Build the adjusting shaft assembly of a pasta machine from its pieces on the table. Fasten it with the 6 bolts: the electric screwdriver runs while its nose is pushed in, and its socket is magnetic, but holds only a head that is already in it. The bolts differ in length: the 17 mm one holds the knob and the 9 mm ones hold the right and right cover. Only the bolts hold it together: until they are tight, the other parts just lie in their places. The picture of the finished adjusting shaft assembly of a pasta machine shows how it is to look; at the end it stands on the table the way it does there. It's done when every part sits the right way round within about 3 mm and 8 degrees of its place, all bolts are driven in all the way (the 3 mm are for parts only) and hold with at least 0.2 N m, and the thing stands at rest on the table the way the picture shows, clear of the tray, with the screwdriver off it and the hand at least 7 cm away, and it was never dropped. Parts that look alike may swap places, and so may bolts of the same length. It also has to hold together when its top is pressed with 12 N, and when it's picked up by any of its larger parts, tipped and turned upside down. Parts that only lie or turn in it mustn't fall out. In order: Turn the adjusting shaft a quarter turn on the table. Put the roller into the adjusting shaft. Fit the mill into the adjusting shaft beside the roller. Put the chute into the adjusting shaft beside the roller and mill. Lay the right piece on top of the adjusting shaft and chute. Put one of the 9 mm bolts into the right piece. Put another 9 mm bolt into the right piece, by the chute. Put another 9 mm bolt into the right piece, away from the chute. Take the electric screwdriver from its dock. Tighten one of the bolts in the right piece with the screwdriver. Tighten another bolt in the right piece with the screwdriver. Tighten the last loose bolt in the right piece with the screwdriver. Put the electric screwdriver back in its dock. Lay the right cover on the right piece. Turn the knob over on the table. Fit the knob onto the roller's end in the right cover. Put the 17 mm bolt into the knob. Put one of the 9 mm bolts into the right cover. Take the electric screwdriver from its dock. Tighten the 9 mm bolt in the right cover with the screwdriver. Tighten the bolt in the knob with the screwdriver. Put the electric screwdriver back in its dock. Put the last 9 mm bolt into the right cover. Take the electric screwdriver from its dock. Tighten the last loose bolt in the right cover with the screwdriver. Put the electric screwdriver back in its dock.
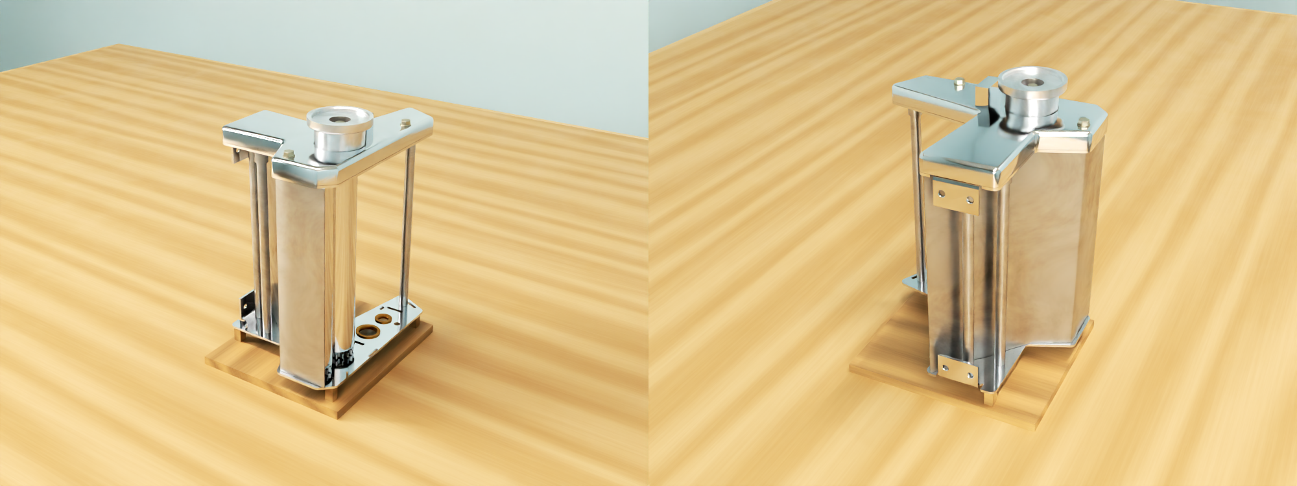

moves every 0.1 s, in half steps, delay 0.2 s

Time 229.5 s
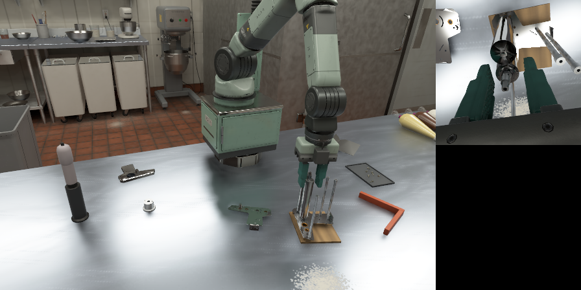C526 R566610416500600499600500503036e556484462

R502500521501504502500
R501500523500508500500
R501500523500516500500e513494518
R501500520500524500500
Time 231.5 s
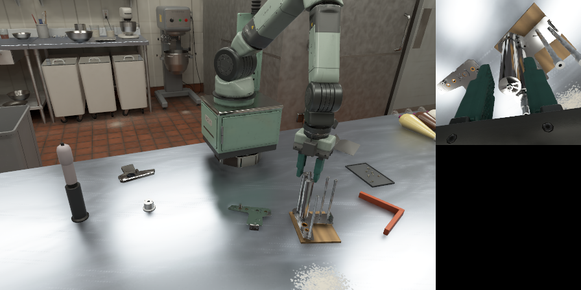C526 R567610425499600500582501443031e564483470

hold
R500500500500496500500
R500500500500492500500
R500500500500484500497
R498500501500476500500
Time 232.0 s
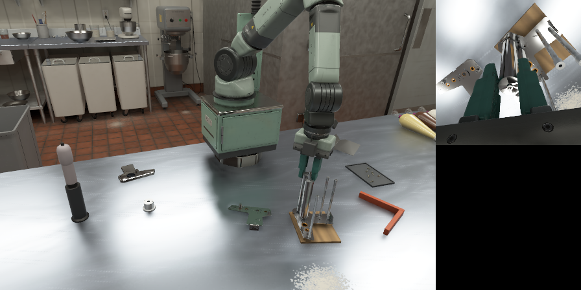C526 R567610425499600500583501444024e564483470

R497500500500468500500
R497500500500464500500
R496500498500462500500
R497500500500462500500
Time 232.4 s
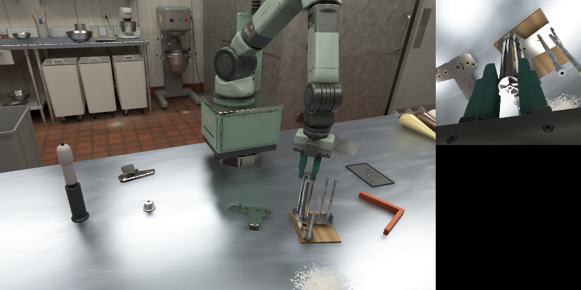C526 R566610425499600500592501461024e562482469

R497500500500462500500
R496500501500460500500
R496496501500462500500
R496498501500462500500
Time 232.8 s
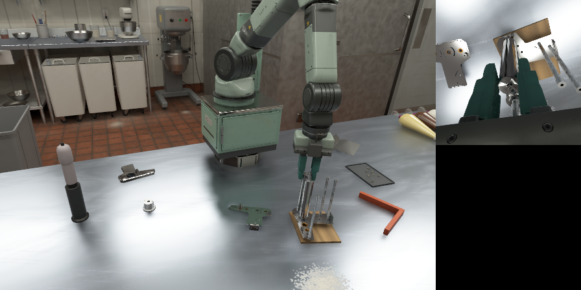C526 R566610425499600500599501488024e559482468

R497498500500462500500
R497498500500462500500
R496498501500460500500
R496502501500462500500
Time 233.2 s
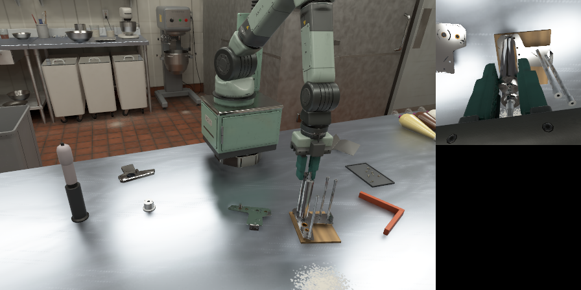C526 R565610425500600500599501517024e555481466

R496500501501462502500
R496500501501462502500
R497500500500466500500
R497500500500470500500
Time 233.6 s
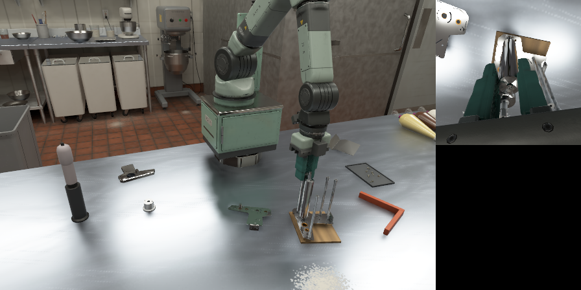C526 R564610425500600500590500544024e552480464

R498500501500478500500
R498500501498484501500
hold
hold
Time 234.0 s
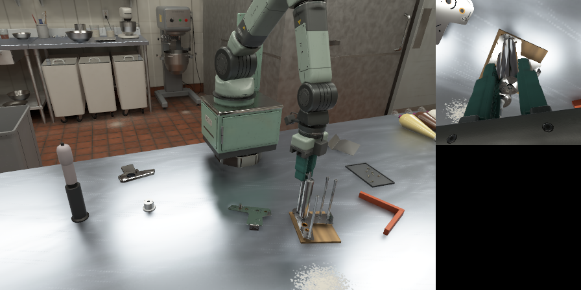C526 R564610425500600500579500561024e549480463

hold
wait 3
R499500498500498500500
hold
hold
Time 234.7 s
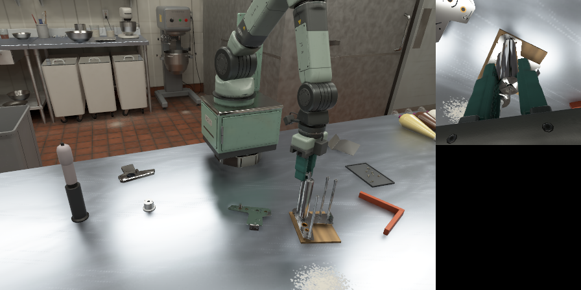C526 R564610425500600499578501563024e550480463

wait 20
R500502500501500502512
hold
hold
hold
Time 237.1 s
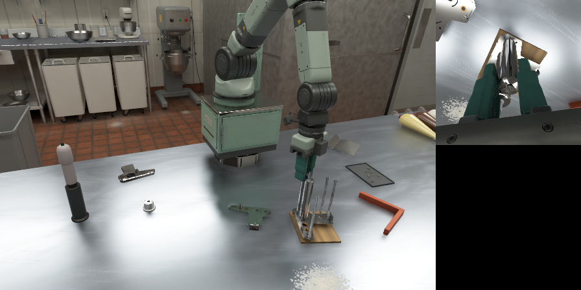C526 R564610425500600500577500563024e549480463

hold
hold
R500500500500502500500
R500500500500508500500
R502500499500514500500
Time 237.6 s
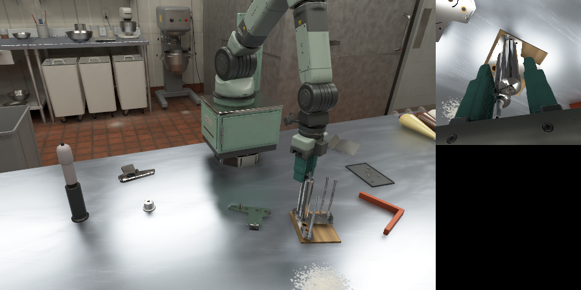C526 R564610425500600500577500563036e550480463

R502500496500520500500
R503500495500528500500
R503500495499534498500
R502500493499536498500
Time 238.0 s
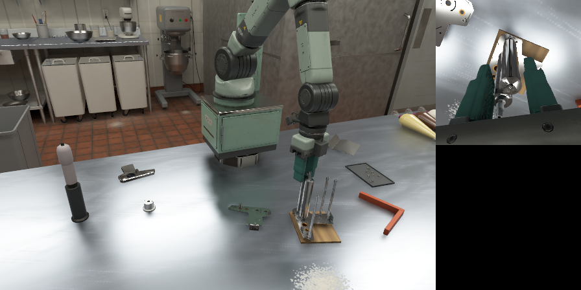C526 R564610425499600500583500555036e551480463

R502500493500538500500
R503500495500538500500
R505500493500536500500
R501500489500532500500
